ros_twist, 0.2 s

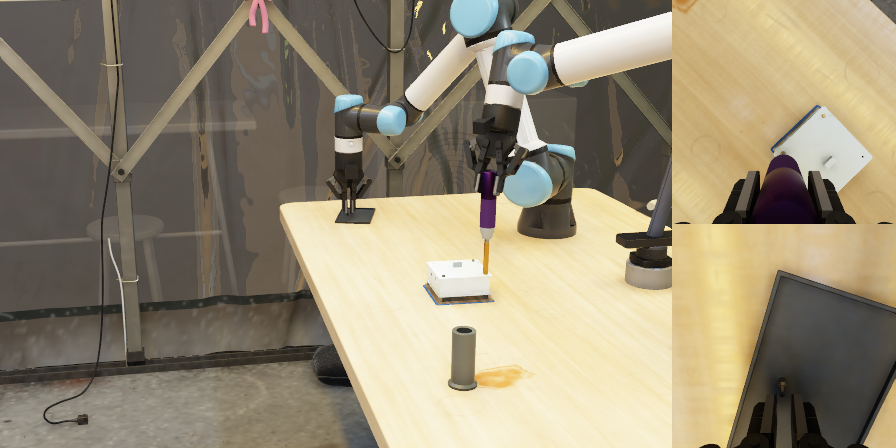R 537 -661 37, 0 0 -100, -100 1 0, 9. L 382 33 249, 22 20 -95, 71 -71 1, 32. Camera 979 1712 656, -16 -95 -27, -99 17 -1

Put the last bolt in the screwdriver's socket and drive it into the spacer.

right_twist: {linear: {x: 0.000, y: 0.001, z: -0.022}, angular: {x: 0.00, y: 0.00, z: 0.00}}
right_gripper: {position: 0.010}
left_twist: {linear: {x: 0.000, y: 0.000, z: 0.000}, angular: {x: 0.00, y: 0.00, z: 0.00}}
left_gripper: {position: 0.022}
